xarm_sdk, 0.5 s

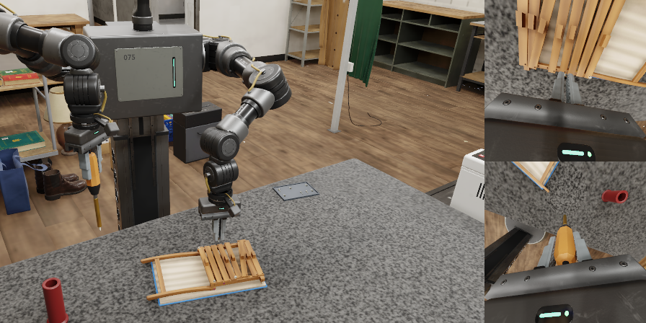R 500 -235 302, 0 0 -100, 73 -68 0, 31. L 551 85 67, 0 0 -100, -12 -99 0, 6. Base. Camera 1533 -307 829, -81 38 -44, 40 92 5
right.set_servo_cartesian([500.5, -234.9, 302.0, 179.8, -0.2, 47.1])
right.set_gripper_position(241)
left.set_servo_cartesian([551.5, 85.2, 66.7, 179.9, 0.1, -7.0])
left.set_gripper_position(47)
base.move(0.0, 0.0, 0.0)

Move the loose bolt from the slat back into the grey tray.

right.set_servo_cartesian([500.2, -234.6, 303.1, 179.7, -0.2, 47.1])
right.set_gripper_position(0)
left.set_servo_cartesian([522.6, 133.9, 103.6, 179.9, 0.0, -2.4])
left.set_gripper_position(28)
